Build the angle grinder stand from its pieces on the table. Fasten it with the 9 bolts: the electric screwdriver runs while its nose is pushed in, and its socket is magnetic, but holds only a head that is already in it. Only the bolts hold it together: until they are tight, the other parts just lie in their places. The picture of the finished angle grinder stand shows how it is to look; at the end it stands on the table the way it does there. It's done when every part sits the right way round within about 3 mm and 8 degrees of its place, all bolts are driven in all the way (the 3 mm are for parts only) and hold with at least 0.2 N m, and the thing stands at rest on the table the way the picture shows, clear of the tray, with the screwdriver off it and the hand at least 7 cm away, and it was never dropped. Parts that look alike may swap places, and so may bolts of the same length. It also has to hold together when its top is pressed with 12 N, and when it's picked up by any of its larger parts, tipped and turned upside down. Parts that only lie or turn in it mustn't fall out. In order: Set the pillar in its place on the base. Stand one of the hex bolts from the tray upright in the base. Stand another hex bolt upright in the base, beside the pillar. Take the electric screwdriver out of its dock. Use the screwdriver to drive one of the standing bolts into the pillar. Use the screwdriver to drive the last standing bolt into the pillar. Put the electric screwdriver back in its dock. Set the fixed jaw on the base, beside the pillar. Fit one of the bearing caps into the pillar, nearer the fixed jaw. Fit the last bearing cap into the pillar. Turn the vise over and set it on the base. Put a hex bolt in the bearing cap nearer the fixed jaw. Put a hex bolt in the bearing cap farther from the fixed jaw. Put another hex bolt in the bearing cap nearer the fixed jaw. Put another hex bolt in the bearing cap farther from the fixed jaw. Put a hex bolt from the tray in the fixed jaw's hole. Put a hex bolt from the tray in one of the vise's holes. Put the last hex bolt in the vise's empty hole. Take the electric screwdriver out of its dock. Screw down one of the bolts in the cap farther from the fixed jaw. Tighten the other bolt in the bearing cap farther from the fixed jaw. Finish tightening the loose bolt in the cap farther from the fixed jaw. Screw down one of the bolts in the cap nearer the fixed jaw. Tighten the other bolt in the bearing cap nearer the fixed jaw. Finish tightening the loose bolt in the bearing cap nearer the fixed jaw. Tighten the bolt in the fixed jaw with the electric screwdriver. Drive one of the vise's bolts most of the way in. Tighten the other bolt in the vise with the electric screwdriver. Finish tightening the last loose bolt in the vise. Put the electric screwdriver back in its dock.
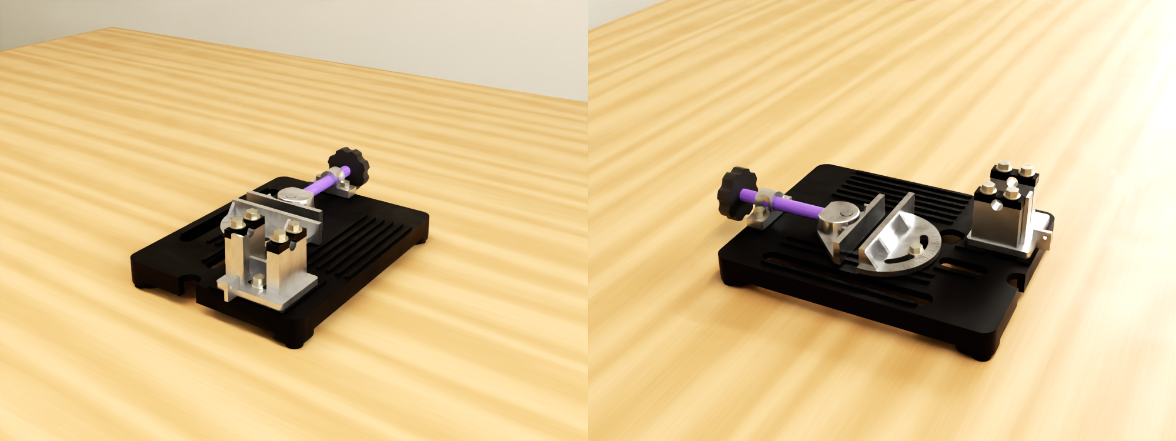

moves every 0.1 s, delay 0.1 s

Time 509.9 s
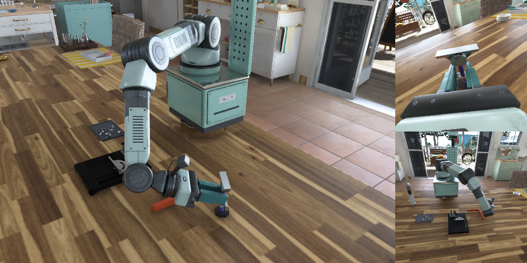C528 R520637418595530508509499400025e466558466

hold
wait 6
R499501501500500500475
hold
hold
hold
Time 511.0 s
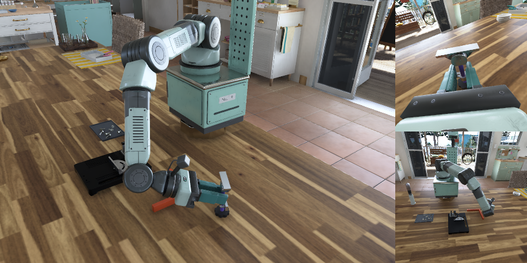C528 R520638418595530508509499400025e466558466

hold
hold
hold
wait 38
R500495499
R500487499
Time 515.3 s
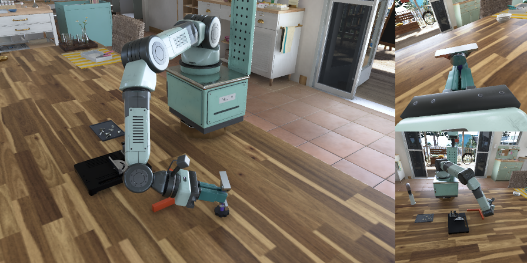C528 R520638418595530508509500400009e466557466

R498479500500500501500
R495475501499499502500
R486479504497499506500
R475486509495499511500
R463493514492498516500
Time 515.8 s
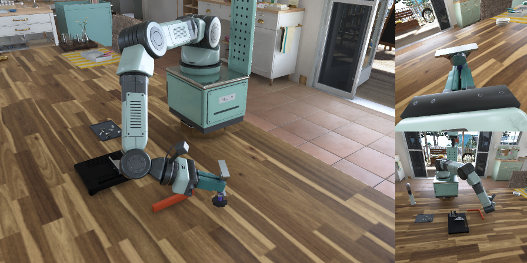C528 R517628419593535508510498400009e464547468

R454498516490497520500
R448502517489497523500
R444504517488496525500
R444505517489495525500e504463514
R443506519490495525500
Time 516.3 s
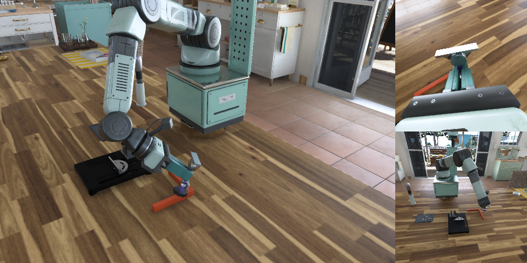C528 R490628428571570502519484403009e462521477

R443506520491495525500
R443505519491494525500
R442505518491494526500
R443507518492494526500
R443509519493494525500
